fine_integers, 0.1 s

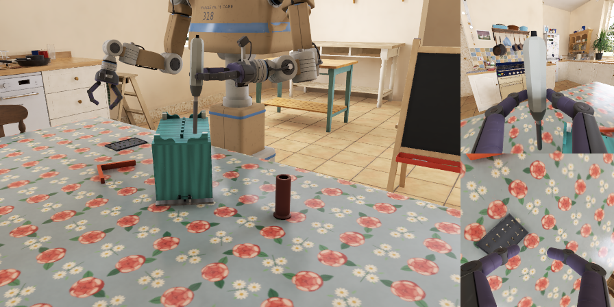R 435 -352 168, 30 -4 -95, 62 -75 23, 41, tips 0 -36 136, 0 22 131. L 604 362 367, 91 -42 1, -42 -91 0, 23, tips 0 20 145, 0 -19 146. Base. Camera 1268 1015 494, -72 -61 -33, -64 77 -1
43540,-35207,16825,27794,10337,4103,4126,0,-3552,13613,0,2234,13094,60407,36238,36742,19709,-4363,19835,2263,0,1991,14516,0,-1932,14608,0,0,0

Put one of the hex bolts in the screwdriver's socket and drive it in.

41352,-34218,15141,27786,11751,2928,2479,0,-2705,13020,0,1423,13105,60401,36238,36801,19704,-4379,19854,775,0,-608,13302,0,1958,12413,2,2,0
